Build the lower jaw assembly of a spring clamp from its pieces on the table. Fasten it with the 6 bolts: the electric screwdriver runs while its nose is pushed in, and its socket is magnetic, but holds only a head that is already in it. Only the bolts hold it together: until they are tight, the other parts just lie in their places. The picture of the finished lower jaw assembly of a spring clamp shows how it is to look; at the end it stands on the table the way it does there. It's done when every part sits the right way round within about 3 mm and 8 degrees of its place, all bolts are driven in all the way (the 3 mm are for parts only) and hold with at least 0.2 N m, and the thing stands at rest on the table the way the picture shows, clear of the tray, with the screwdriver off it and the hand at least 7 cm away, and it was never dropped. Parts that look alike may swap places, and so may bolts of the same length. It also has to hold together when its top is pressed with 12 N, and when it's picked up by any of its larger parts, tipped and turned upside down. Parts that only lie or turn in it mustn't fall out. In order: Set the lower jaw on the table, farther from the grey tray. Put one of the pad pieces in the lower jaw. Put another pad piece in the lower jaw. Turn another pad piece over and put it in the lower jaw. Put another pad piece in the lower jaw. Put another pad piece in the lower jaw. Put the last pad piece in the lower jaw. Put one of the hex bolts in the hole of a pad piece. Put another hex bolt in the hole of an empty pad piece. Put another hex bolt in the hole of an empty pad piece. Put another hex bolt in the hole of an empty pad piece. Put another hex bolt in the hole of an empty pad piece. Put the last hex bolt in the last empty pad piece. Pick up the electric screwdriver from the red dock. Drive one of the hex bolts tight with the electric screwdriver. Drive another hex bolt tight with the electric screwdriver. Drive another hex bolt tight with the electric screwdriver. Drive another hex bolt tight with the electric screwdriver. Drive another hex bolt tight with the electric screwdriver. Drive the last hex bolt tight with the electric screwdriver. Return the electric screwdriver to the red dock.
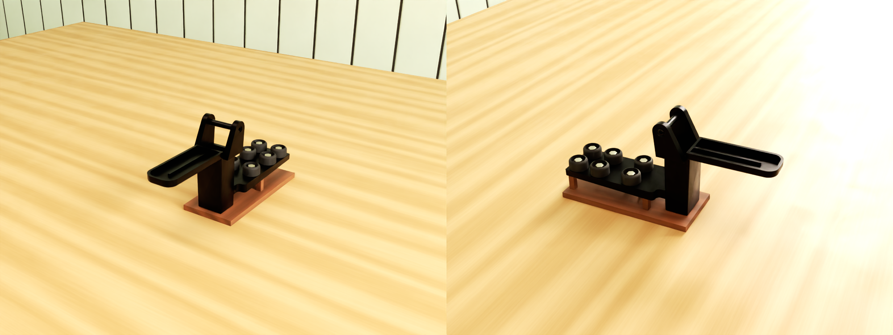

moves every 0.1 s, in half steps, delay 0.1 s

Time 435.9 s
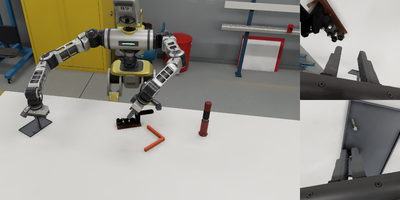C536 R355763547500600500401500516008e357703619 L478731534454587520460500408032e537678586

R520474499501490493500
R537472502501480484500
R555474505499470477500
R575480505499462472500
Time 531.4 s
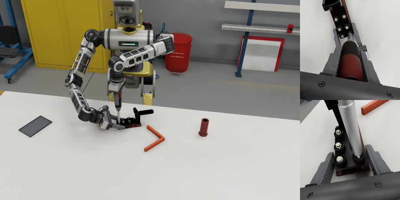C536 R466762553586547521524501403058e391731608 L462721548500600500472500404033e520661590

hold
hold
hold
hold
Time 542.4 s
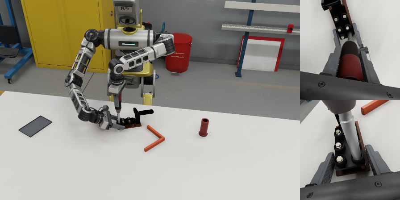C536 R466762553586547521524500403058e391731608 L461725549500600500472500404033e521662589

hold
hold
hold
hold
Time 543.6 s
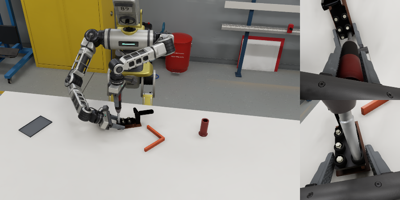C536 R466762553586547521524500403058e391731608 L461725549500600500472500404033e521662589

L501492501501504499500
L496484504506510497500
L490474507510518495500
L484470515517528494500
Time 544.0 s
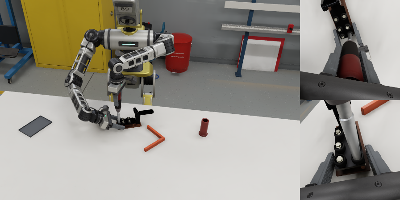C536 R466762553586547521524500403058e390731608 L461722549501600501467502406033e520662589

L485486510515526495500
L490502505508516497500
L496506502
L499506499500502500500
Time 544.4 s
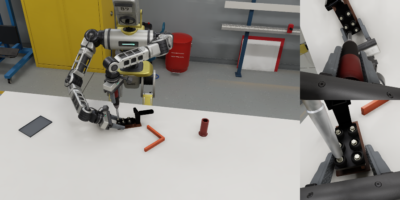C536 R466762553586547521524501403058e391731608 L458720551505599510453511412033e513664590

L500504500
hold
L500500500
hold
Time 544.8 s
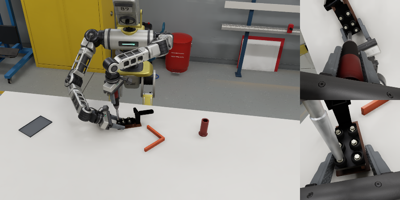C536 R466762553586547521524501403058e391731608 L458721551505599510452511413033e513664590

hold
hold
hold
hold
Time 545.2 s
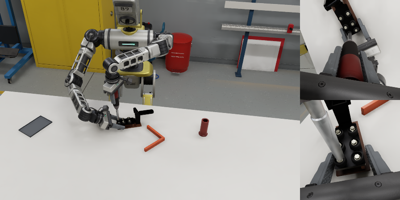C536 R466762553586547521524501403058e391731608 L458721551505599510453511413033e512664589

hold
hold
hold
hold
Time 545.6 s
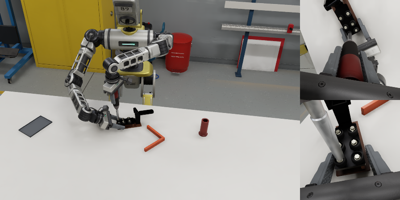C536 R466762553586547521524501403058e391731608 L458721551505599510453511413033e512664589

hold
hold
hold
hold
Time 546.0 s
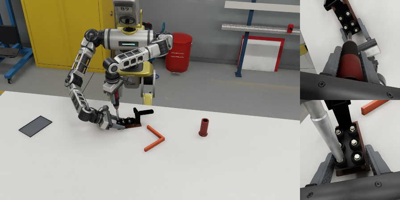C536 R466762553586547521524501403058e391731608 L458721551505599510453511413033e512664589

hold
hold
hold
hold
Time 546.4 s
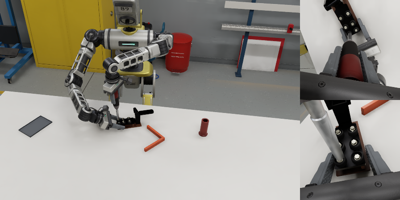C536 R466762553586547521524501403058e391731608 L458721551505599510453511413033e512664589

hold
hold
hold
hold
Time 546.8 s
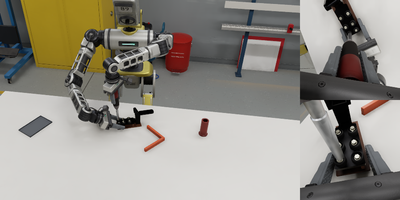C536 R466762553586547521524501403058e391731608 L458721551505599510453511413033e512664589

hold
hold
hold
hold
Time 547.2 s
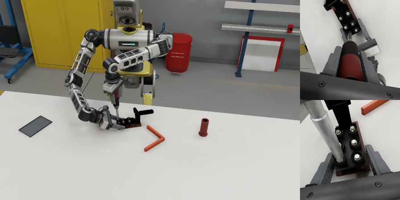C536 R466762553586547521524501403058e391731608 L458721551505599510453511413033e512664589

hold
hold
hold
hold
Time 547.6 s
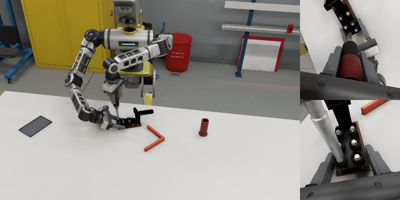C536 R466762553586547521524501403058e391731608 L458721551505599510453511413033e512664589

hold
hold
hold
hold
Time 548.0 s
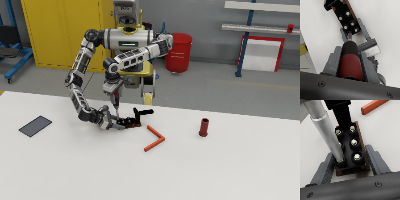C536 R466762553586547521524501403058e391731608 L458721551505599510453511413033e512664589

hold
hold
hold
hold
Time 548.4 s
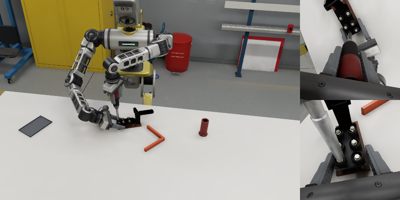C536 R466762553586547521524501403058e391731608 L458721551505599510453511413033e512664589

hold
hold
hold
hold
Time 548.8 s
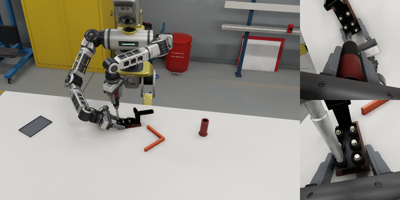C536 R466762553586547521524501403058e391731608 L458721551505599510453511413033e512664589

hold
hold
hold
hold
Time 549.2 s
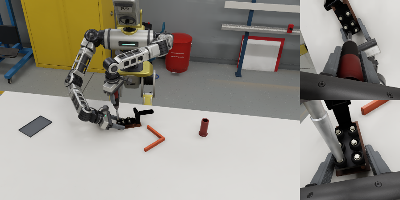C536 R466762553586547521524501403058e391731608 L458721551505599510453511413033e512664589

hold
hold
hold
hold
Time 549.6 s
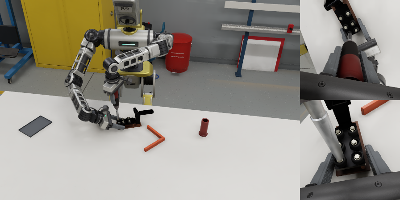C536 R466762553586547521524501403058e391731608 L458721551505599510453511413033e512664589

hold
hold
L497500500
L496504502
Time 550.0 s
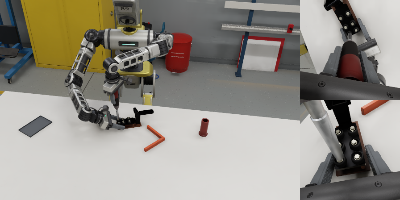C536 R466762553586547521524501403058e391731608 L458721551505599510453511413033e512664589

L499508501
L505504510492500503500
L508498521480500509500
L509496520483514509500
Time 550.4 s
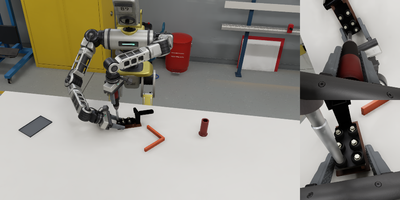C536 R466762553586546521524500403058e391731608 L458722553503600505452506412033e515664589

L506498508493532504500
L501500501499548501500
L500500500500558500500
L500500497500562500500
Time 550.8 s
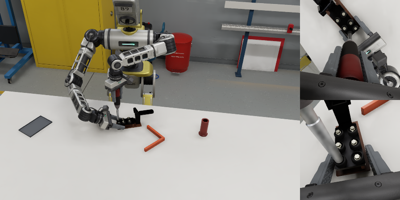C536 R466762553586547521524500403058e391731608 L459722555500600500430500429033e522661589

L501500499500562500500
L500500500500560500500
L500500500500558500500
L500500500500552500500
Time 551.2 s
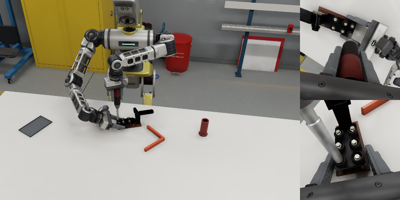C536 R466762553586547521524500403058e391731608 L459722555500600500405500468033e523663589

L500500500500546500500e500500500
hold
L499502501500494500500
L499502501500470500500
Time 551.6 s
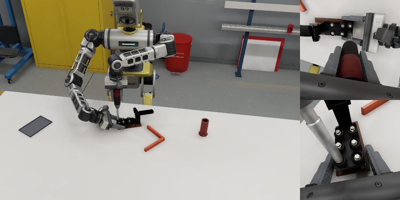C536 R466762553586547521524500403058e391731608 L459722555500600500400500493033e523664588

L500500500500458500500
L501500501500454500500
L501500501500452500500
L501500501501452501500
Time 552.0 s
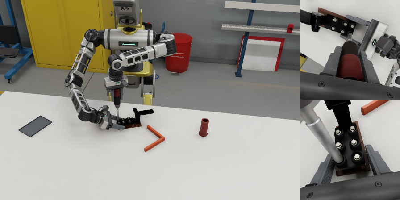C536 R466762553586547521524500403058e391731608 L459722555500600499408500462033e523663589

L499500501503452500500
L499500501501452499500
L499500501500454500500
L500500503501454501500
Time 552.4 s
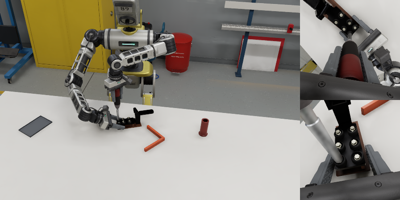C536 R466762553586547521524500403058e391731608 L459722555501600499428500431033e522661589

L500500500501452501500
L500500500501452501500
L500500500501454501500
L500498500501464501500
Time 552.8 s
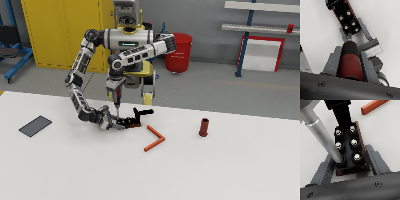C536 R466762553586547521524500403058e391731608 L460722555500600499458499409033e522660590

L500496500500478500500
L500494500500490500500
L499492499501496501500
L500490497
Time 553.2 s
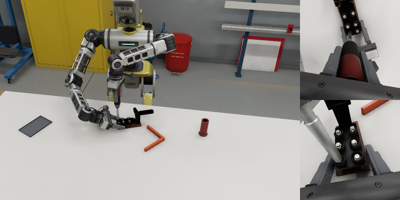C536 R466762553586547521524500403058e391731608 L460722555500600500471500404033e522659590

hold
L503496497
L503496497
hold
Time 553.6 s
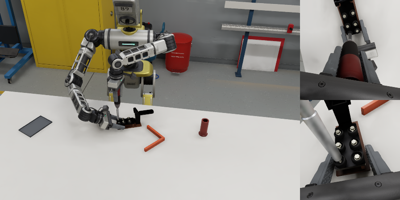C536 R466762553586547521524501403058e391731608 L460721555500600500472500404033e522659590

hold
hold
hold
hold
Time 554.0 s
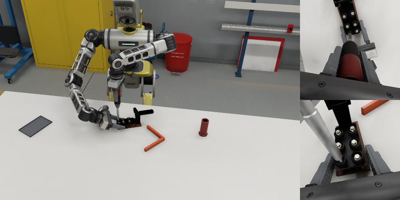C536 R466762553586547521524500403058e391731608 L460721555500600500472500404033e522659590

hold
hold
hold
hold
hold
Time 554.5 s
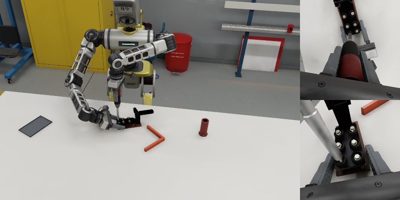C536 R466762553586547521524500403058e391731608 L460721555500600500472500404033e522659590

hold
hold
hold
hold
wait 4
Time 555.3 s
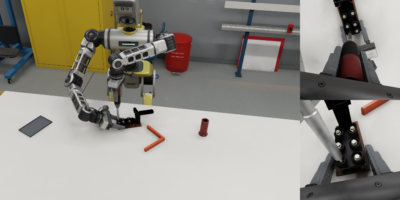C536 R466762553586547521524500403058e391731608 L460721555500600500472500404033e522659590

hold
hold
hold
hold
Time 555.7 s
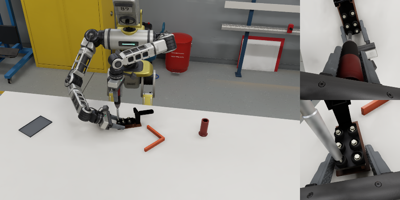C536 R466762553586547521524500403058e391731608 L460721555500600500472500404033e522659590

hold
hold
hold
hold
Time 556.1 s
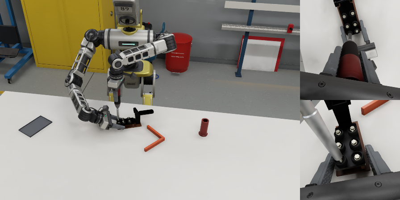C536 R466762553586547521524500403058e391731608 L460721555500600500472500404033e522659590

hold
hold
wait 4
L499500501
L497502503
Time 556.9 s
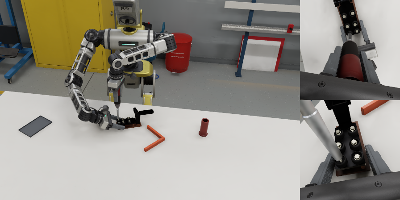C536 R466762553586547521524500403058e391731608 L460721555500600500472500404033e522659590

L499506501
L500506500501500499500
L499506499
L499506499
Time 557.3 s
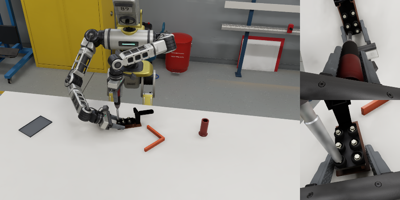C536 R466762553586547521524500403058e391731608 L460722555500600500472500404033e522659590

L500508500
L500510500
L499510499
L499510499
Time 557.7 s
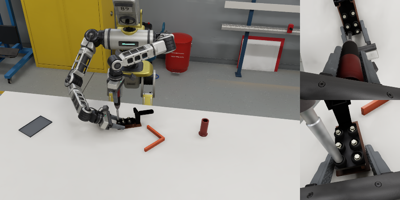C536 R466762553586546521524500403058e391731608 L460723555500600500472500404033e522660590

L500510500
hold
L500508503
hold
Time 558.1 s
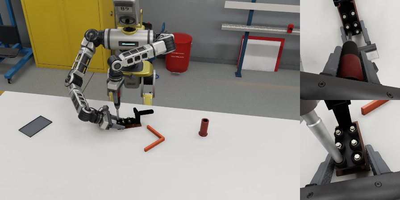C536 R466762553586546521524500403058e391731608 L460723555501600500472500404033e521660590

L499510501
L497510500
L497510500
L500510500
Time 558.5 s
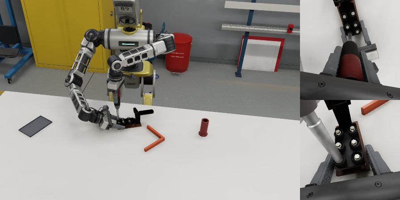C536 R466762553586546521524500403058e391731608 L459723555501600500472500404033e521660590

L503512500
hold
hold
hold
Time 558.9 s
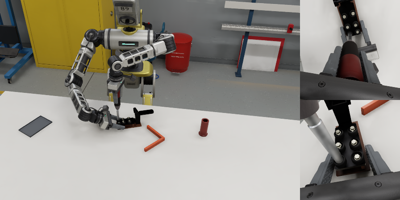C536 R466762553586547521524500403058e391731608 L460724555500600500472500404033e522660590

L500510500
hold
L499510499
hold
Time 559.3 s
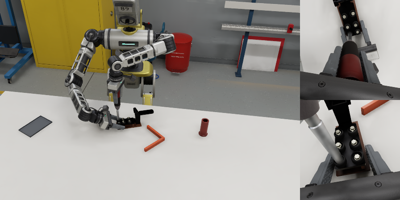C536 R466762553586547521524500403058e391731608 L460724555500600500472500404033e522660590

L499510501
hold
hold
L501510501
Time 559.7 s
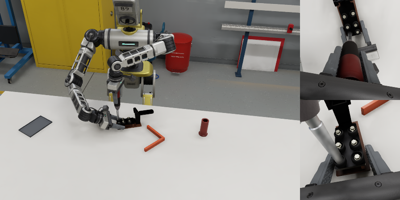C536 R466762553586547521524500403058e391731608 L459724555501600500472500404033e521660590

hold
hold
L500510500
hold
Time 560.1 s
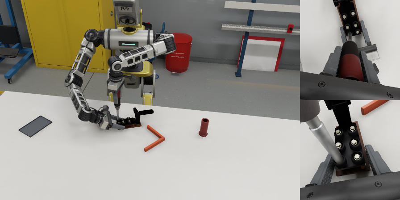C536 R466762553586547521524500403058e391731608 L460724555500600500472500404033e522660590

L499508499
L500508500
L500510500
hold
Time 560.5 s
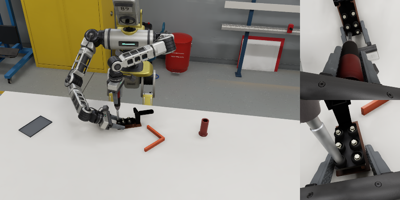C536 R466762553586547521524500403058e391731608 L460724555500600500473500404033e522660590

hold
hold
hold
L500510503
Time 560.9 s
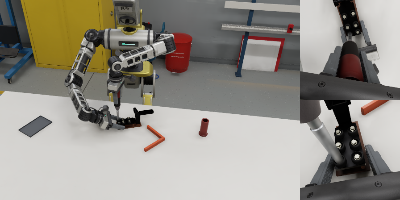C536 R466762553586547521524500403058e391731608 L460725555500600500472500404033e522660590

hold
hold
hold
hold
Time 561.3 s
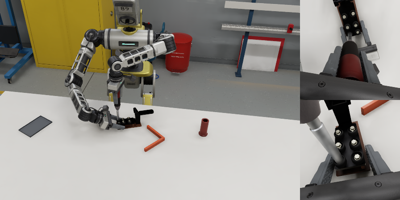C536 R466762553586547521524500403058e391731608 L460725555500600500472500404033e522660590

hold
hold
hold
hold
